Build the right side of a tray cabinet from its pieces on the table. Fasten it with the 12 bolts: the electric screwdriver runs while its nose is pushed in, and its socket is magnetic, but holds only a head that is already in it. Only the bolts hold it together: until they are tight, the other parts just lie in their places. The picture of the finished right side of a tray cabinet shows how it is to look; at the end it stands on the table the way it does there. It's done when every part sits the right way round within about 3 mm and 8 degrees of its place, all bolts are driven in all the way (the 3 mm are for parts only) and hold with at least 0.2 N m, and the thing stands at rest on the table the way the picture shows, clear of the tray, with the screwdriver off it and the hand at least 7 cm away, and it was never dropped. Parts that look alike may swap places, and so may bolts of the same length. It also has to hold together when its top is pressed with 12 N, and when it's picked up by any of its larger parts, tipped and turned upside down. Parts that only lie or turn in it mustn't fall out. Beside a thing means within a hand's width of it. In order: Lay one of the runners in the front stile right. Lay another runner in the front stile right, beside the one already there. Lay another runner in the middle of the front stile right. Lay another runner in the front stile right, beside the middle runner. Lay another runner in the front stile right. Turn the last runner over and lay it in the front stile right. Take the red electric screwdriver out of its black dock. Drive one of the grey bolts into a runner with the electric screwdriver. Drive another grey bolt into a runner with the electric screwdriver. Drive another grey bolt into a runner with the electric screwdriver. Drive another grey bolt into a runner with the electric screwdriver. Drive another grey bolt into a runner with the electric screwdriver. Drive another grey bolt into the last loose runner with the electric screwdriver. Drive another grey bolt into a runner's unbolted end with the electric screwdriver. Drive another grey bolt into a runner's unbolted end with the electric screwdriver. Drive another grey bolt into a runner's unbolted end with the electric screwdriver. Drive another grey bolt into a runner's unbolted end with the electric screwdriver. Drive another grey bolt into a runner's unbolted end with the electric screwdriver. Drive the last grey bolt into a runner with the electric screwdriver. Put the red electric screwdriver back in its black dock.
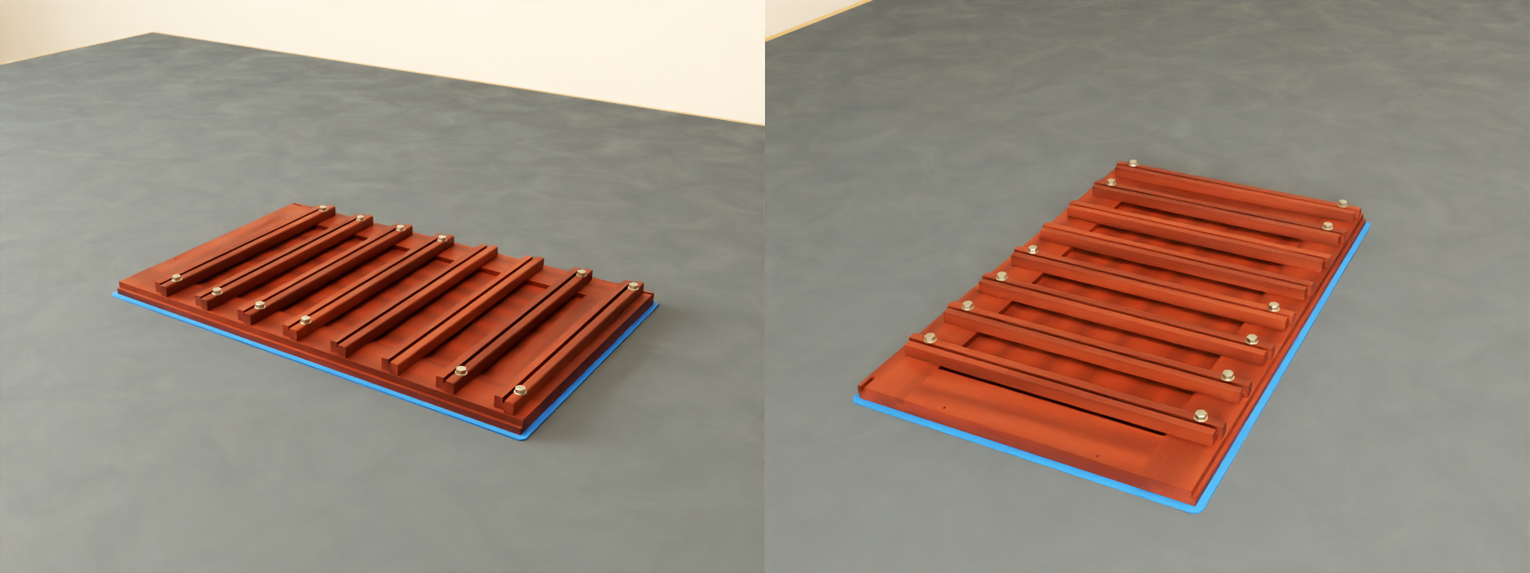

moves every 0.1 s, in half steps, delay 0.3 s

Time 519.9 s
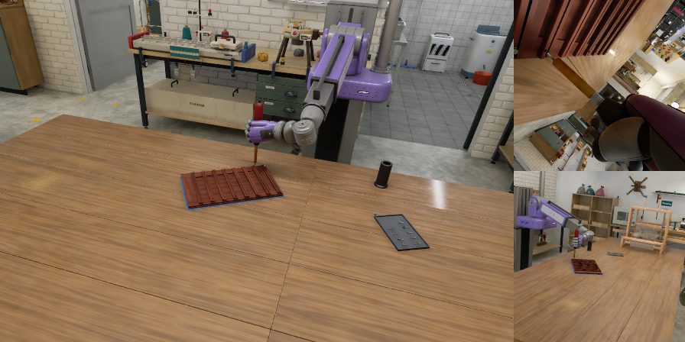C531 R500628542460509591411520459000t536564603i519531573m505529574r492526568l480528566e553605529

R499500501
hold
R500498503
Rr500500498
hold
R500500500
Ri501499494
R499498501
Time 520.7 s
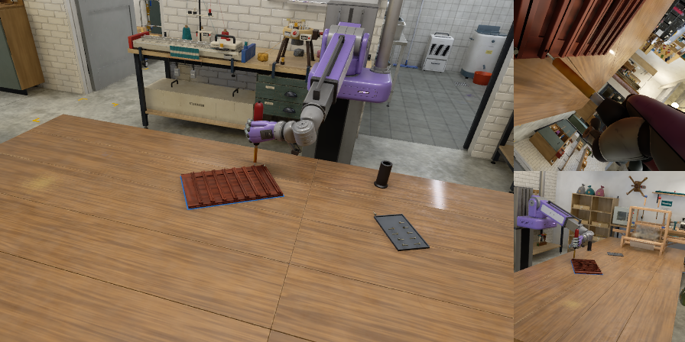C531 R500628542460509591411520459000t536564603i519531574m505529574r492526568l480528566e553606529

hold
R500498503
hold
Rr500501499
Ri501499495
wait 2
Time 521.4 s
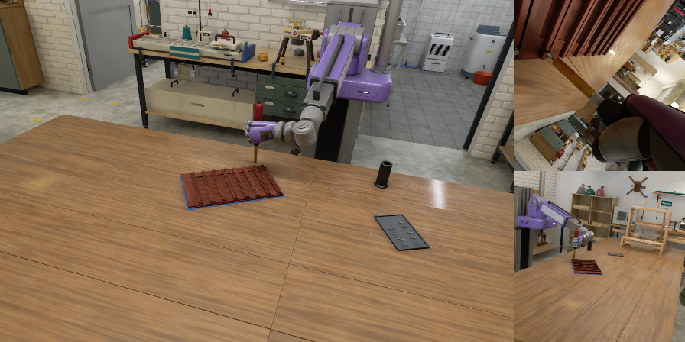C531 R500628542460509591411520459000t536564603i519531574m505529574r492526568l480528566e553606529

Rl502501486
hold
Rr500500498
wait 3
R500500500
Rr500499499
R499498501
R500496503i501500495
hold
R501498501r499500498
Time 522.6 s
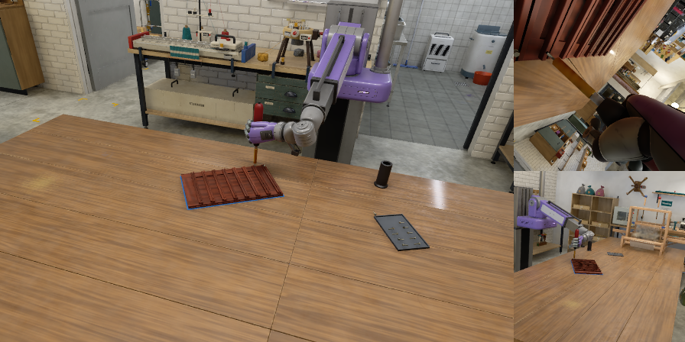C531 R500628542460509591411520460000t536564603i519531574m505529574r492526568l481528566e552606529

hold
Ri501499495
R499498501
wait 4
Ri501498495
R501500501r500500499
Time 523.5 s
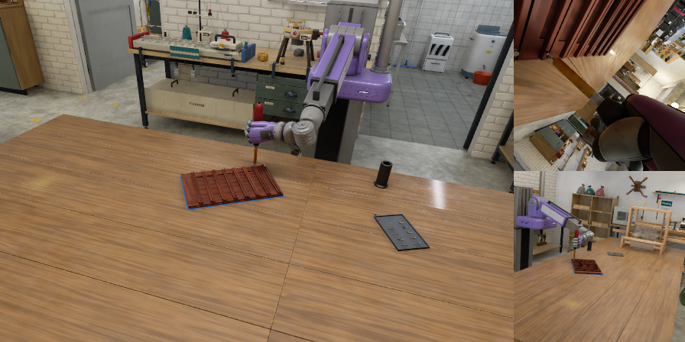C531 R500628542460509591411520459000t536564603i519532573m505529574r491526568l480528566e552606529

hold
R499498501
R499496501
hold
R501498501
hold
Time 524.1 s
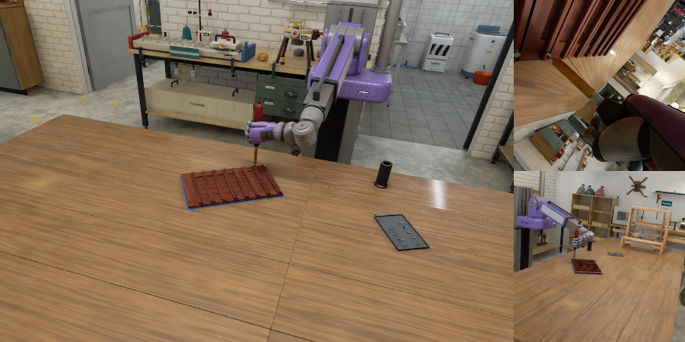C531 R500628542460509591411520459000t536564603i519531574m505529574r492526568l480528566e552606529

R500500503
hold
R499498501r500501499
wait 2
Ri500499494
hold
Rl501501486
Rr500500498
R501500501
Rr500499498
Rl502501486
R499496501
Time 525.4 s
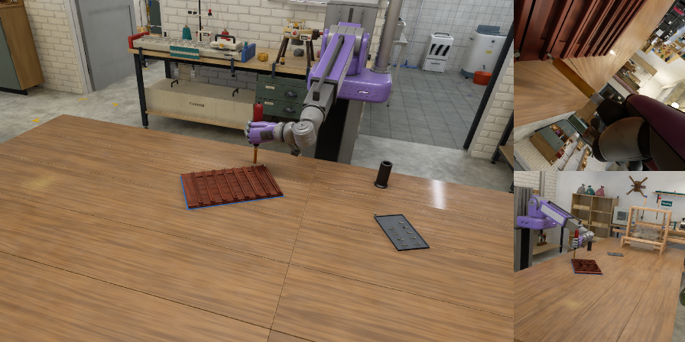C531 R500629542460509591411520459000t536564603i519532573m505529574r492526568l480528566e552606529

Rr500500499
Ri501498495
hold
hold
Ri501499495
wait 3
R500500503
hold
R500498503r499500499
R500496500
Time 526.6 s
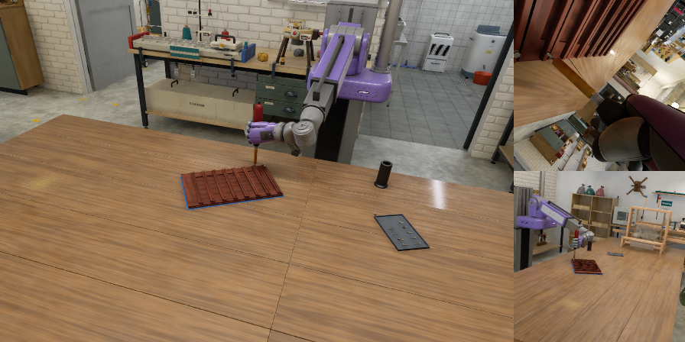C531 R500629542460509591411520459000t536564603i519531573m505529574r492526568l480528566e552606529

hold
hold
R500500503
hold
R500498503
hold
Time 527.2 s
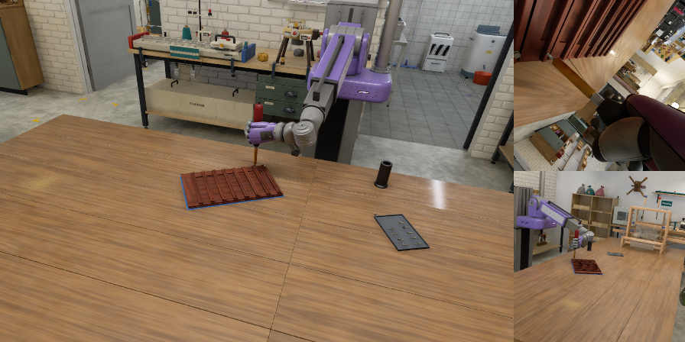C531 R500629542460509591411520459000t536564603i519531573m505529574r491526568l480528566e553607529

hold
Rr500500499
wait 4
R499496501
R499494501
R499492501
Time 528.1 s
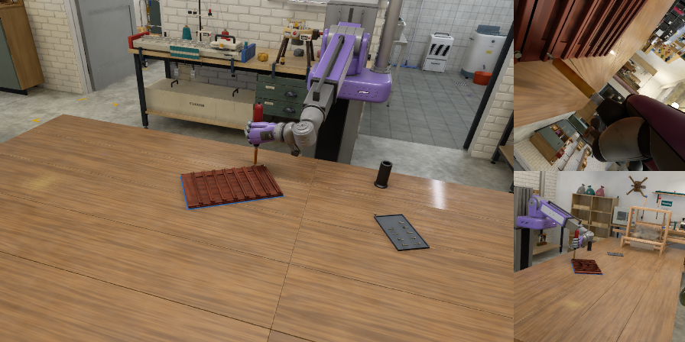C531 R500629542460509591411520459000t536564603i519531573m505529574r491526568l480528566e553607529

R501492501
R501492501i501500495
R501494501r501500498
hold
hold
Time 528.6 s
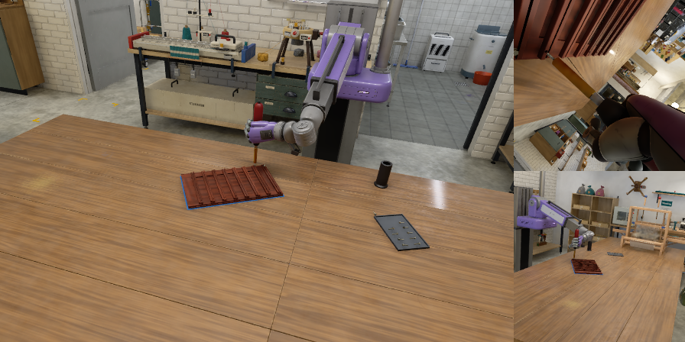C531 R500628542460509591411520459000t536564603i519531573m505529574r491526568l480528566e553606529

hold
hold
Ri501499496r499500499
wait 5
Ri501498496
hold
hold
R499500501
Ri501499495
hold
R501496501
R501498501
hold
hold
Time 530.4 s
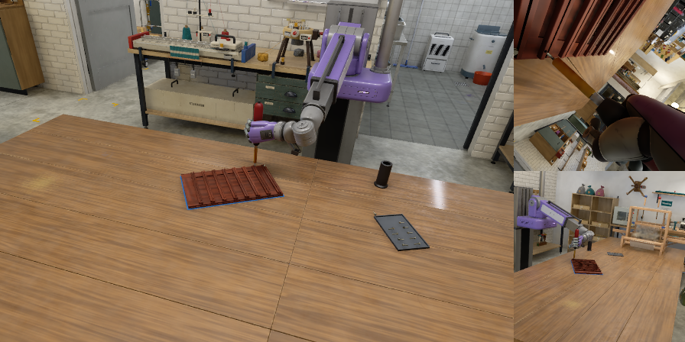C531 R500628542460509591411520460000t536564603i519531574m505529574r492526568l480528566e553606529

hold
hold
hold
R499498501r500500498
hold
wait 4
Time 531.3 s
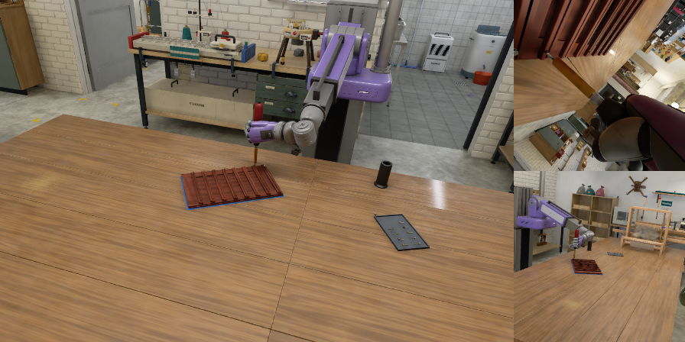C531 R500628542460509591411520459000t536564603i519531574m505529574r492526568l480528566e552606529

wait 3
R500500503
hold
R501498501
R500496500
Rr499499499
R499500501i500499495
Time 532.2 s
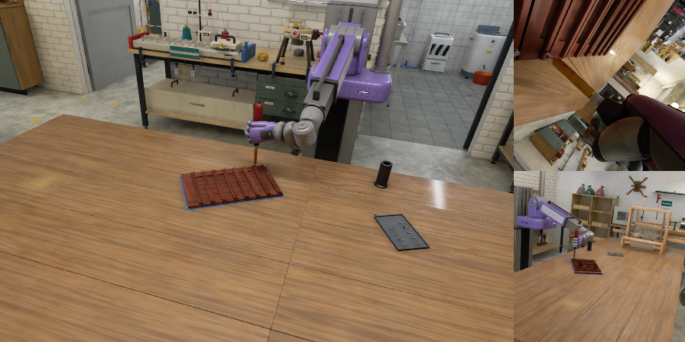C531 R500628542460509591411520459000t536564603i519531574m505529574r492526568l480528566e553606529

hold
R500498503
hold
Ri501499495
Rr500500499
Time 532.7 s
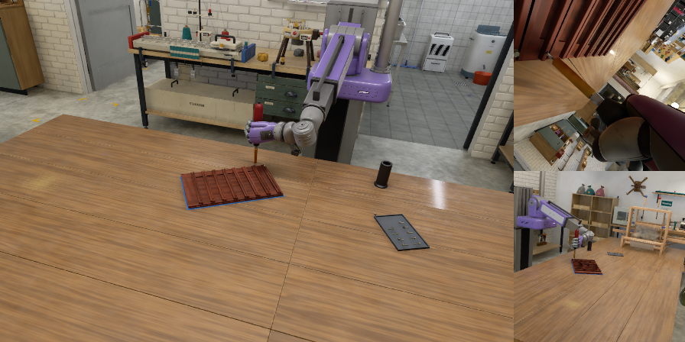C531 R500628542460509591411520459000t536564603i519531573m505529574r491526568l480528566e552606529

R500500500
hold
hold
R500496503
Rr500501498
R500498503
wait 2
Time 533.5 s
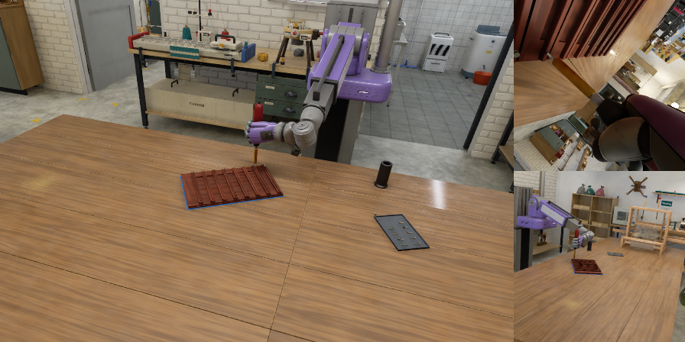C531 R500628542460509591411520459000t536564603i519531573m505529574r491526568l480528566e553606529

hold
Rr500500499
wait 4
Ri501499496
hold
R500500500r500499499
hold
R499498501
R500496503
hold
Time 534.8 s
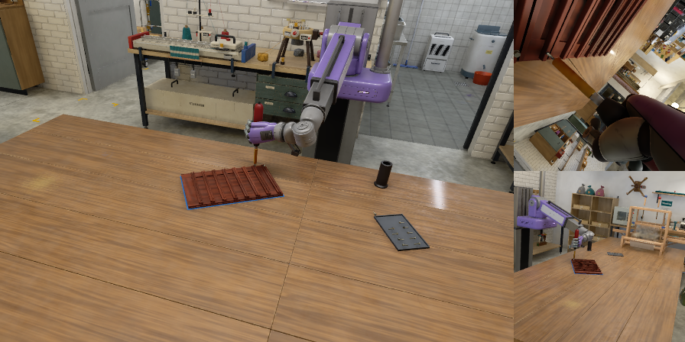C531 R500629541460509591411520459000t536564603i519531573m505529574r492526568l480528566e553606529

hold
R499500501
hold
hold
Rr500500498
hold
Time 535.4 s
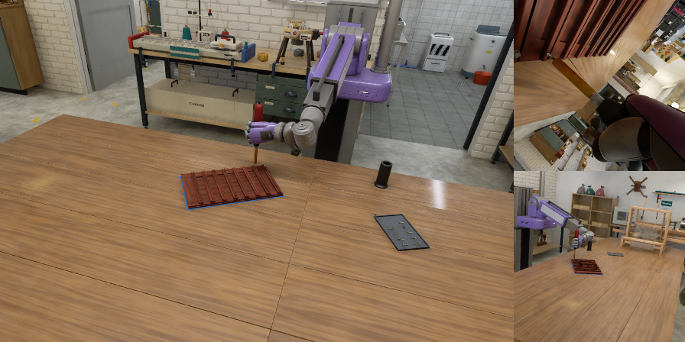C531 R500629542460509591411520459000t536564603i519531573m505529574r492526568l480528566e552607529

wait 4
Rr500501499
R501498501
hold
hold
Rl501501486
Rr499500499
hold
hold
R499500501
Rl502501486
R500498503r500499499
hold
hold
hold
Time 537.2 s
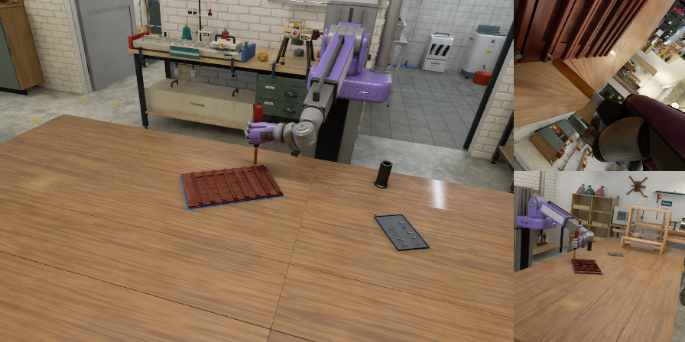C531 R500629542460509591411520459000t536564603i519531573m505529574r491526568l480528566e552607529

hold
Rr500500498
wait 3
R499496501i502498496
R499494501
R499492501
R499492501
hold
R499496501i501499495r500500499
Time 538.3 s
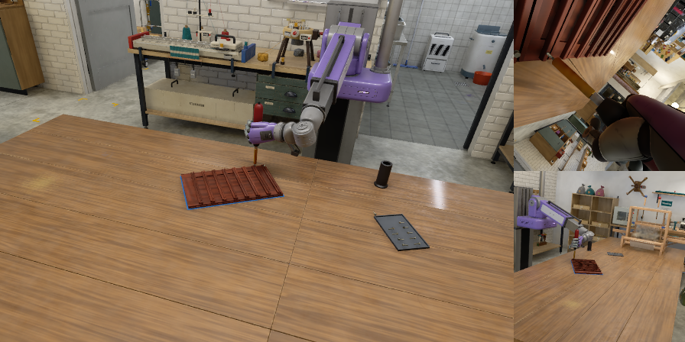C531 R500629542460509591411520459000t536564603i520531574m505529574r492526568l480528566e552606529

hold
Ri500499495
hold
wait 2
Rl502501486
hold
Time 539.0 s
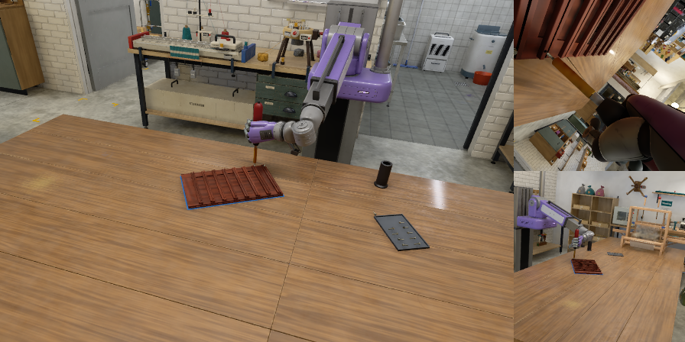C531 R500628542460509591411520459000t536564603i519531574m505529574r492526568l480528566e552606529

hold
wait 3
R500500500
Ri501500495
R501498501
R500496503
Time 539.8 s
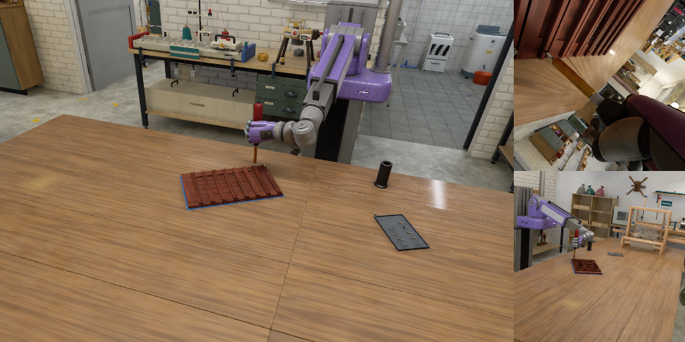C531 R500628542460509591411520459000t536564603i519531574m505529574r492526568l480528566e552606529

R500498503
hold
hold
hold
Ri500499496
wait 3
Ri501498496
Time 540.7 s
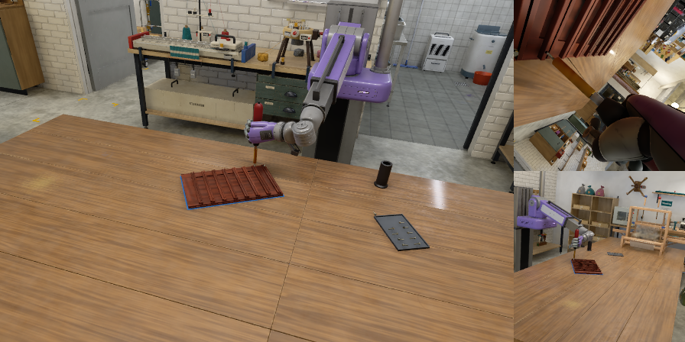C531 R500628542460509591411520459000t536564603i519532573m505529574r492526568l481528566e552606529

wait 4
R500500500
hold
R499498501
R500496503r500501499
hold
hold
R499500501i501499496
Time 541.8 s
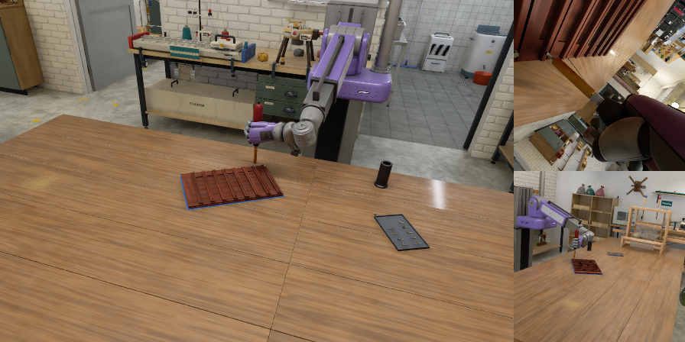C531 R500629541460509591411520460000t536564603i519531574m505529574r492526568l480528566e552606529

hold
R499498501r500500499
R501496501
Rr499499499
hold
R499500501
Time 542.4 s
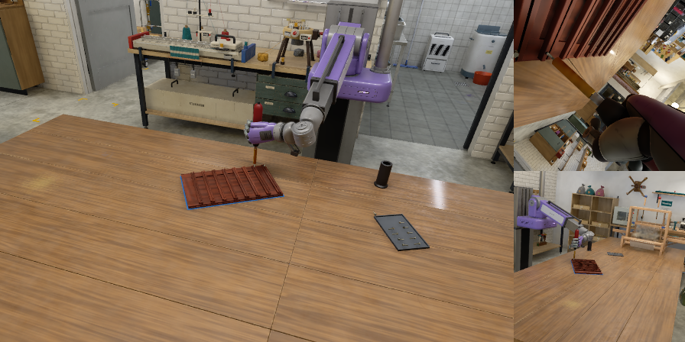C531 R500629542460509591411520459000t536564603i519531574m505529574r492527568l481528566e552606529

hold
R499498501
Rr500500498
Rl501501486
R501498501
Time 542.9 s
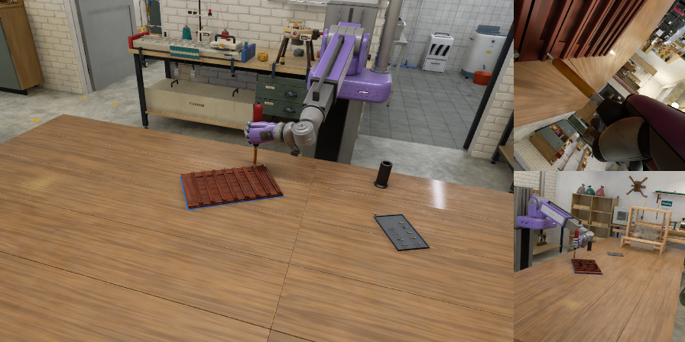C531 R500629541460509591411520459000t536564603i519531574m505529574r491526568l480528566e552606529

hold
Rl502501486
hold
hold
R499500501
hold
R500498503
hold
Rr501500499
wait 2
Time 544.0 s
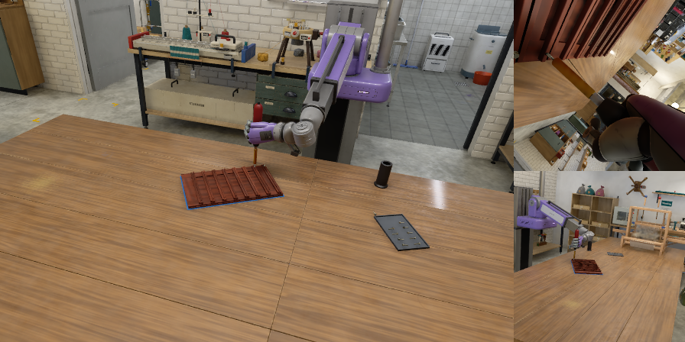C531 R500629542460509591411520459000t536564603i519531574m505529574r491526568l480528566e552606529

Rr500500499
hold
hold
hold
Ri502500496r499500499
hold
hold
Ri501499496
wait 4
R499500501i500499496
hold
R500498500
hold
hold
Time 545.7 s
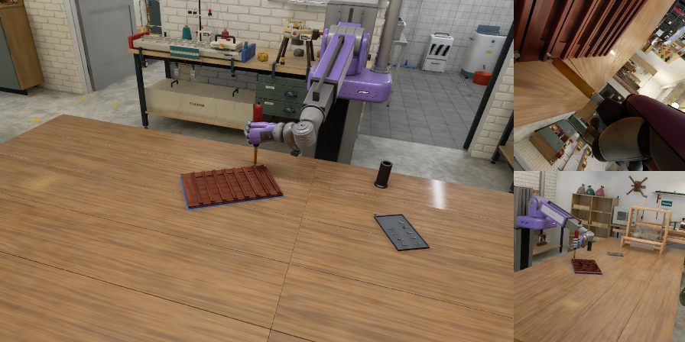C531 R500629542460509591411520459000t536564603i519532573m505529574r491526568l480528566e552607529

R500498503i501498496
hold
hold
hold
hold
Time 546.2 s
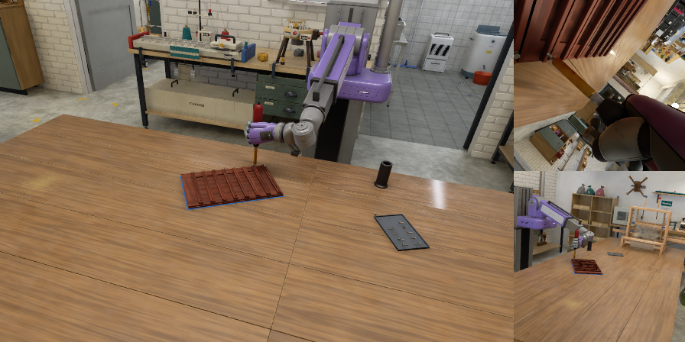C531 R500629541460509591411520459000t536564603i519532573m505529574r491526568l480528566e552607529

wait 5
Rr500500498
hold
R501494501497500500500
R500490500
R500488497
R499492496
hold
Ri500499495
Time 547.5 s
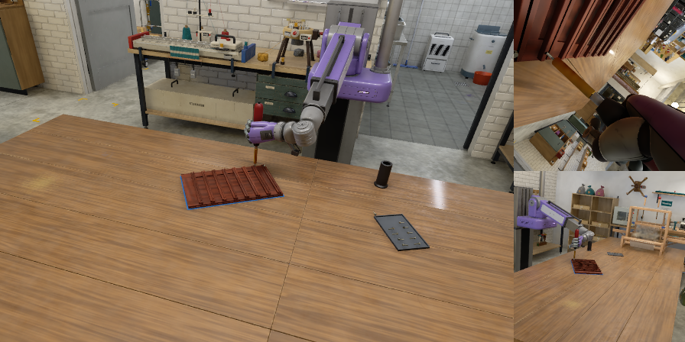C531 R500628541460509591411520459000t536564603i519531574m505529574r492526568l480528566e552606529

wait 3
Ri501499496r500499499
hold
hold
Rr500500499
Rl502501486
hold
hold
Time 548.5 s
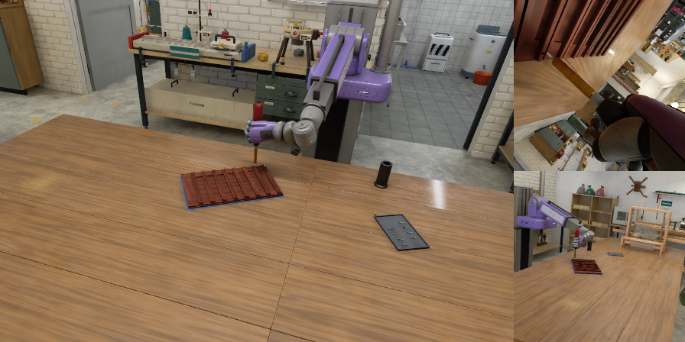C531 R500628541460509591411520459000t536564603i519531573m505529574r492526568l480528566e552605528

R500498503499500501500
R500498506
R501498507500500500500
R501500507500500500500
hold
hold
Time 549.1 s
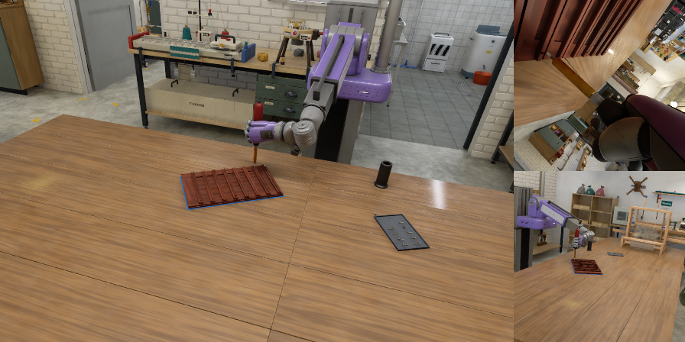C531 R500628541460509591411519459000t536564603i519531573m505529574r492526568l481528566e553606529

Rr500501499
hold
Ri502499496
hold
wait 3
Ri501499496
